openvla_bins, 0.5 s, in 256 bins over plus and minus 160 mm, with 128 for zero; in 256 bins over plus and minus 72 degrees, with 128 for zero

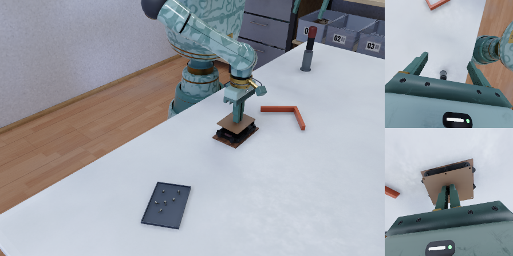R 148 -34 1174, 0 83 55, -63 43 -65, 7. L 449 -449 1407, -28 93 24, -75 -37 55, 95. Base. Camera 1446, 0 -83 -55

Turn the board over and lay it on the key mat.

128 131 130 126 129 126 0 128 128 128 128 128 128 220 128 128 128
